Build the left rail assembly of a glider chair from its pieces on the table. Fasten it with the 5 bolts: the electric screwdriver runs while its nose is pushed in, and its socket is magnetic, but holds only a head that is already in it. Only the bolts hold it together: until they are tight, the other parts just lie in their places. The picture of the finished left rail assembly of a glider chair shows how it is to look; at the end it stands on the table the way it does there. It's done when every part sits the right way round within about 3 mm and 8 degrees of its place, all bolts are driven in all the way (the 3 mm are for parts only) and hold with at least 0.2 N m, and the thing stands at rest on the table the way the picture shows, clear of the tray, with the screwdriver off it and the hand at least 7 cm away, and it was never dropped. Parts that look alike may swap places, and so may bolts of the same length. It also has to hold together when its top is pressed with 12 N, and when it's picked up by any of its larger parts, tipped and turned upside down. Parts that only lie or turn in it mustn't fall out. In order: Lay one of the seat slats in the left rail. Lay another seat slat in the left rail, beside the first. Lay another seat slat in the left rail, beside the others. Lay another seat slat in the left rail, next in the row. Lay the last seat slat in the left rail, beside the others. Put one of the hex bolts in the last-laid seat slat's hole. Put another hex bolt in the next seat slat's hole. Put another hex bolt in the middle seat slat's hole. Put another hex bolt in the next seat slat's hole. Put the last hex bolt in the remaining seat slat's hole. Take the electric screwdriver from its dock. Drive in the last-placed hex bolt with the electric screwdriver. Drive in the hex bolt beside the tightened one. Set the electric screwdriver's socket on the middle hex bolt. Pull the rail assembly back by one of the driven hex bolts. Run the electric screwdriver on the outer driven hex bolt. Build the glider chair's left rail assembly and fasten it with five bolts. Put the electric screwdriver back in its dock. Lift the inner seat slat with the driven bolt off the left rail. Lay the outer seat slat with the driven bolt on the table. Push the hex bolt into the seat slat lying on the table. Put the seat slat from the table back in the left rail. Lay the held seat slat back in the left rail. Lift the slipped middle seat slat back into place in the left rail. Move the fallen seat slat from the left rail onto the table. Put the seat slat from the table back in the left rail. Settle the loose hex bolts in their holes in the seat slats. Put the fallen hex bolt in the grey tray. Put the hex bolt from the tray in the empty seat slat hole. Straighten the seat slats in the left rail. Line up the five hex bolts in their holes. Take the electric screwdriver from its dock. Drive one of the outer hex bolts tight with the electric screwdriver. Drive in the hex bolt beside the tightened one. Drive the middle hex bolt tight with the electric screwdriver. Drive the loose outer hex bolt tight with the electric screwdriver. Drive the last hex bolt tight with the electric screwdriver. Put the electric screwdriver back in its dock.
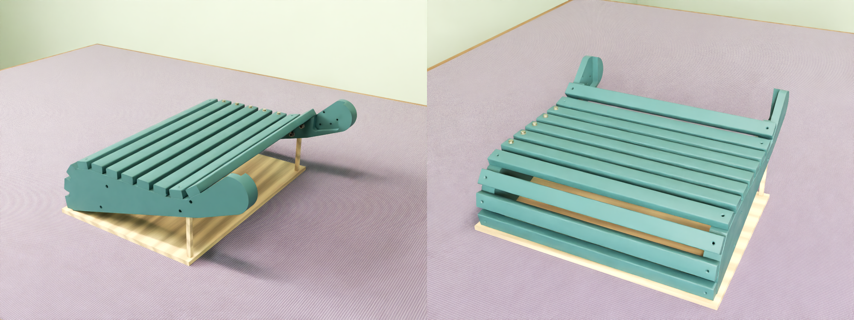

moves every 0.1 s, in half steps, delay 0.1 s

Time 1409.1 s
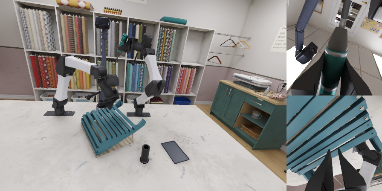C522 R452602444544587522480486597016 L452509497402484508490510401037

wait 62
R500504492
R499500489499502504500
R500498487
R500498487497502503500
hold
hold
hold
hold
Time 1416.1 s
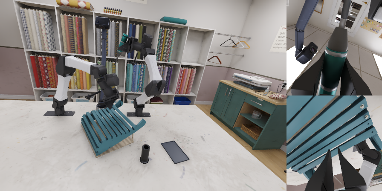C522 R452602443544587521481486597016 L452509497402484508490510401037

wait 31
R498504491499502504500
R494504498500506506500
R490504505503510509500
R481502515507520512500
R472498525512532516500
R468496530515544521500
R463496535518552524500
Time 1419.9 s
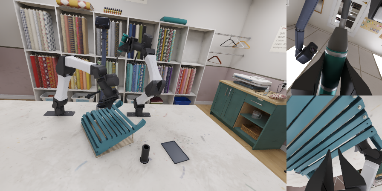C522 R451602444543588521486484598016 L452509497402484508490510401037

R461496541519556527500
R461494541519560527500
R461492539519562527500
R464490537517564526500
R466492536517564528500
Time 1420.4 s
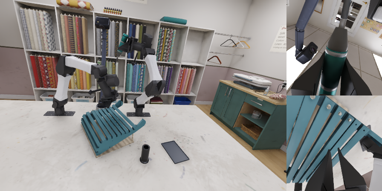C522 R448602449538591519515474595016 L452509497402484508490510401037

R469494535515564527500
R470494533515564527500
R471494533515566527500
R472494531513566527500
R472494531513568527500
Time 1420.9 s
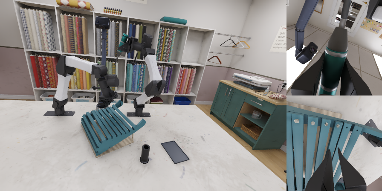C522 R445602454531594516546470584016 L452509497402484508490510401037

R474492530512568524500
R477492529510568524500
R478492527508568523500
R481492523508568523500
R481494523506568523500
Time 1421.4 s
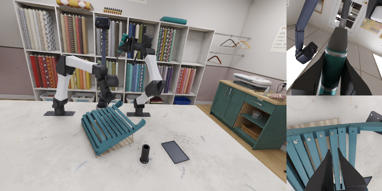C522 R443602458525596513573472562016 L452509497402484508490510401037

R481496522506568523500
R482496520506568523500
R482496518504568522500
R485494516505568520500
R485494514503568520500
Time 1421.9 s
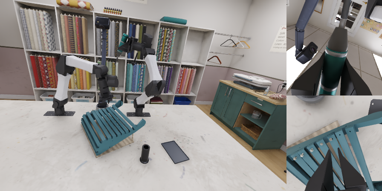C522 R443603460518598510592479534016 L452508497402484508490510401037

R486496513501568519500
R486496511501570519500
R485496508499570518500
R486498506498570520500
R484496504497570518500
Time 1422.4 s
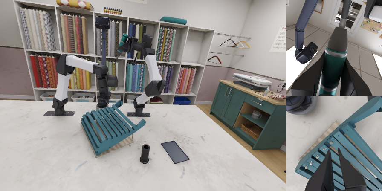C522 R442603462512599507599488502016 L452508497402484508490510401037

R485498502497570518500
R484500499495568517500
R482502499494564515500
R486508498495552511500
R492514498494540505500
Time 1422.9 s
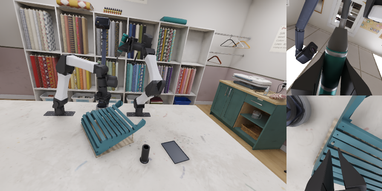C522 R442604462505600504595496470016 L452508497402484508490510401037

R496516499496528501500
R499514498
R505508497495512496500
R507502498
hold
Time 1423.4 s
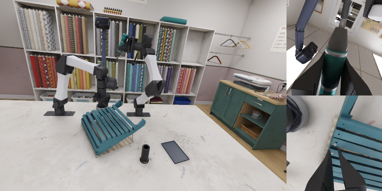C522 R440607462502600502590500457016 L452508497402484508490510401037

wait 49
R500494500
hold
hold
hold
R499498504
R498502506499500496500
R501508511501500496500
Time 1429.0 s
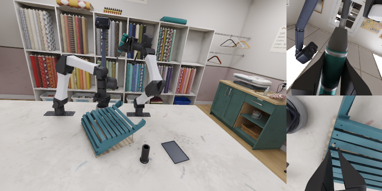C522 R441608462502600502590499456016 L453508497402484508490510401037

R502512513
R505512512502500494500
R507510510
hold
R506502508
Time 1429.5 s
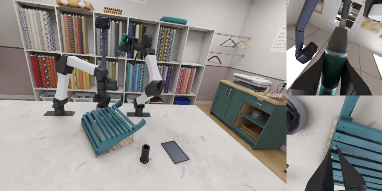C522 R441610463502600502590499457016 L453508497402484508490510401037

hold
R504496507502500494484
hold
hold
hold
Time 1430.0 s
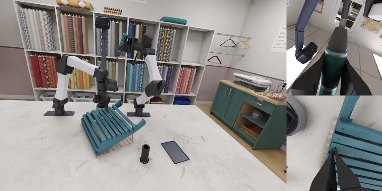C522 R441611463503600502590499456005 L453508497402484508490510401037

hold
R500496506501494498500
R501498504501484498500
R501500498500466500500
R499504496499440502500
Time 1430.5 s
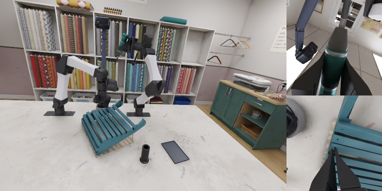C522 R442611463504600503590498456005 L453508497402484508490510401037

R501504498499412502500
R501504504499388502500
R501504504498372499500
R498504506498362499500
R497504503497356497500
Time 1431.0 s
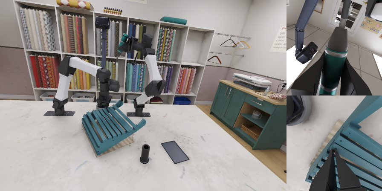C522 R442611463502600503599498489005 L453508497402484508490510401037

R498504501497354497500
R498506501497352495500
R498506501497352495500
R496506499497352497500
R496506499498354499500
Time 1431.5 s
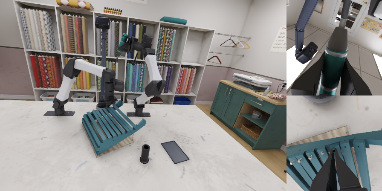C522 R443611464502600503583496555005 L453508497402484508490510401037

R499506498496352499500
R497504497496354499500
R495498496497352497500
R493492496495352494500
R497490495495354494500
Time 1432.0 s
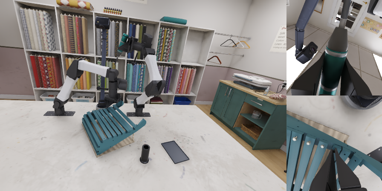C522 R442611464503600502527497596005 L453508497402484508490510401037

R501490496495354494500
R499490496493356494500
R497492495493354494500
R497492497493356494500
R495492496493356496500
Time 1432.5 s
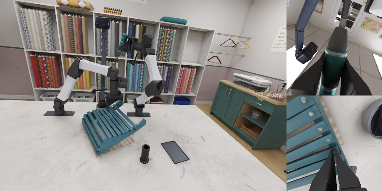C522 R442611464504600502456500590005 L453508497402484508490510401037

R497492497492358498500
R497492497492356498500
R497492497492354498500
R499494496492354498500
R498494493492360498500
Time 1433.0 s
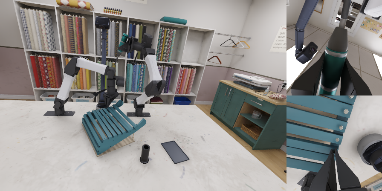C522 R442611464504600502409503541005 L453508497402484508490510401037

R496494493492372498500
R496494493494400500500
R493494494496426501500
hold
R490494497498470501500
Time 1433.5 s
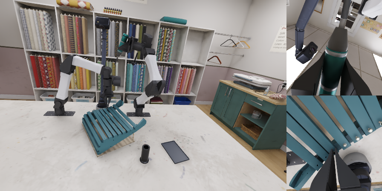C522 R443611463506600502402506481005 L453508497402484508490510401037

hold
R488494497
hold
hold
hold
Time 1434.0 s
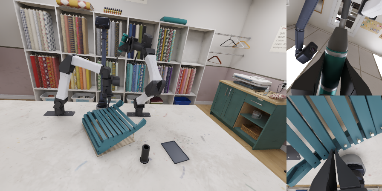C522 R443611463505600502405506471005 L453508497402484508490510401037

hold
hold
hold
hold
hold
